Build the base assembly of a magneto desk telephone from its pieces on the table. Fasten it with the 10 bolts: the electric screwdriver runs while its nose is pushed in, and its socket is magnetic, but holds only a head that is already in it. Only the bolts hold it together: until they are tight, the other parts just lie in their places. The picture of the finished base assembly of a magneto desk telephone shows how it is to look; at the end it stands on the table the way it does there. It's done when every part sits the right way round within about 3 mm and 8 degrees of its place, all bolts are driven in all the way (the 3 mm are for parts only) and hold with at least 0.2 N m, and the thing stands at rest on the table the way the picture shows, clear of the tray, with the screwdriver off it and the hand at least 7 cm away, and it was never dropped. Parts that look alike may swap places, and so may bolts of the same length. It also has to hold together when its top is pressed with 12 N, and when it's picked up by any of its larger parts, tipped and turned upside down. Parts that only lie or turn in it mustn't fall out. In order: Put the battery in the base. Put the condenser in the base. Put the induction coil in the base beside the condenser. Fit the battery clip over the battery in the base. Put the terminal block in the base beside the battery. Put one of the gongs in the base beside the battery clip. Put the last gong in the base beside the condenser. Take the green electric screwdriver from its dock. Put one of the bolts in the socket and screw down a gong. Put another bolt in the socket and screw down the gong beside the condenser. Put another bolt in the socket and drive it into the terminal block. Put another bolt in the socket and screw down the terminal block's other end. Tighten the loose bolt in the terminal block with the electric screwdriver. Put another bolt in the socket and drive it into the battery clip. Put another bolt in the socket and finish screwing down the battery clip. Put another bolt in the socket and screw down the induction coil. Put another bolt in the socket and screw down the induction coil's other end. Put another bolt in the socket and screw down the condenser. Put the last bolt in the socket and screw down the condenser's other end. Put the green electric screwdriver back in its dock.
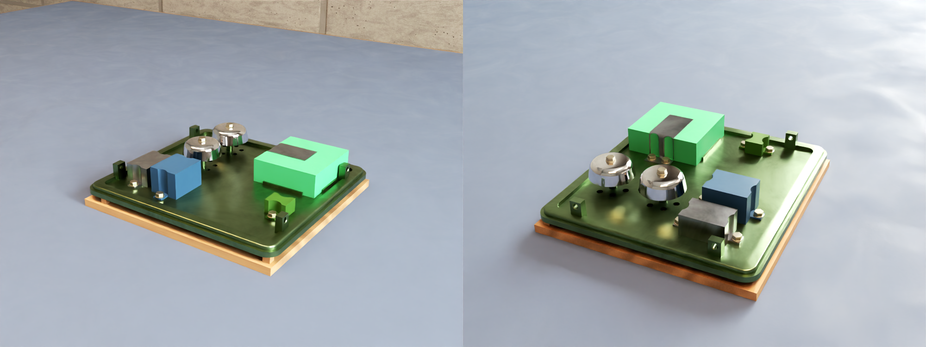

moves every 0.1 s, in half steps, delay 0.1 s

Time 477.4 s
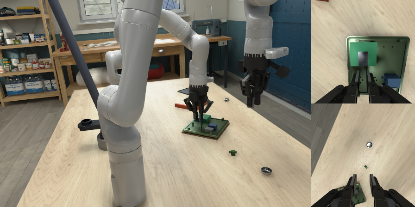C520 R571571440500600501422500437031e503454425 L537611508500600499585500448014e480479497

R511500492505496498500 L521456486500494500500
L512476491e501486519
L503494499e516478534
Le520474543
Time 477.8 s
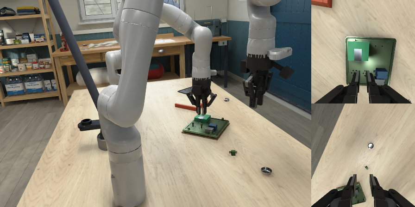C520 R572571439500600503424502436031e503454424 L540604506500600499587500451014e478476500

Le519476544
L500500500e520478543
Le519482540
Le519484540
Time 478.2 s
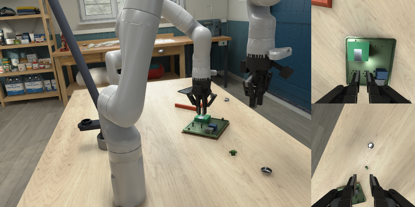C520 R572571439501600503424502436031e503454424 L540604506500600499587500451014e482471509

Le520486538
Le519486540
Le520488538
Le521490536
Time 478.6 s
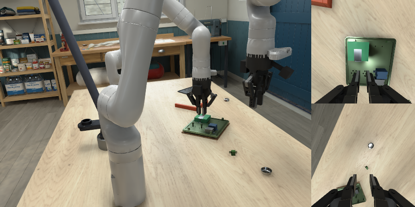C520 R572571439501600503424502436031e503454424 L540604506500600500587500451014e488467519

Le520492535
Le520494535
Le520494535
Le520496534
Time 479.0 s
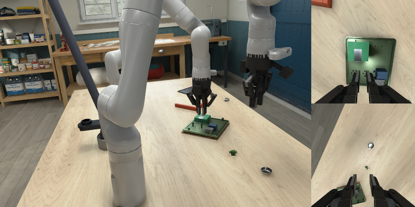C520 R572571439501600503424502436031e503454424 L540604506500600499587500451014e491466524

Le520498534
Le522498535
Le522500535
Le520500534
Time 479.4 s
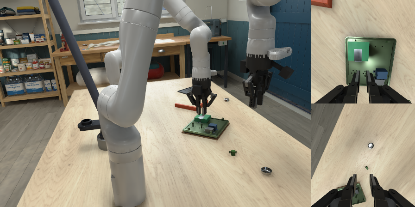C520 R572571439501600503424502436031e503454424 L540604506500600500587500451014e496465533

Le521502532
Le523504533
Le523504533
Le523506533
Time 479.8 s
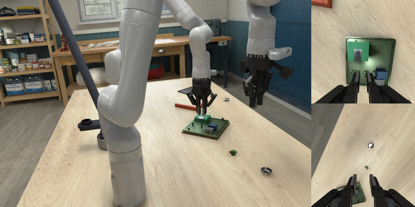C520 R572571439501600503424502436031e503454424 L540604506500600499587500451014e499465539

Le523508533
Le523508533
Le525510534
R500500500500498500500 L500500500500500500526e525512534
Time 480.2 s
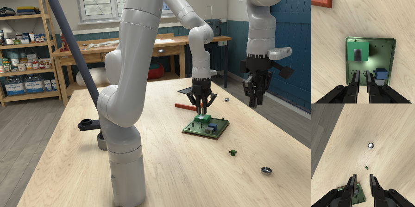C520 R572571439501600503424502436031e503454424 L540604506500600499587500451014e505467548

R514498494505494498500 L516490488500496500500
R535496485514488496500 L540474467500492500500
R554494475521482495500 L557466449500488500500
R563494472524478493500e544508448 L558474438502486501500
